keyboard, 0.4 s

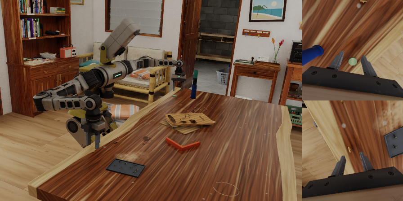R -234 616 1158, -1 100 0, 84 1 -55, 44. L 250 595 2119, 1 99 -10, -100 0 -4, 54. Base. Camera 669, 2 31 95, 100 -6 0

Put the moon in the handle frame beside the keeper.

L> a6 f9 w69 i5 e1
